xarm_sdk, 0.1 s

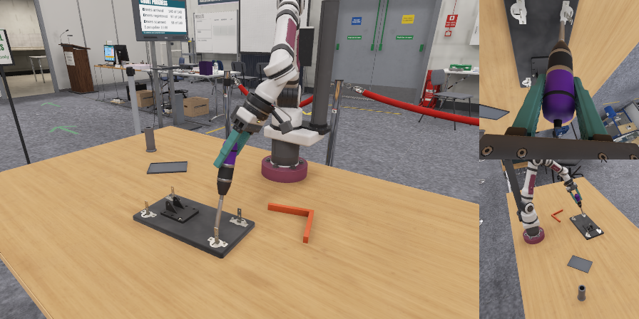R 413 65 958, 35 -38 -85, 94 16 31, 36. Camera 907 504 1232, -73 -57 -38, -62 79 0
arm.set_servo_cartesian([412.6, 65.4, 957.8, 159.9, 24.5, 91.2])
arm.set_gripper_position(381)

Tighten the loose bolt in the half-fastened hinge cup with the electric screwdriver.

arm.set_servo_cartesian([414.9, 69.7, 962.4, 162.1, 24.6, 92.8])
arm.set_gripper_position(277)
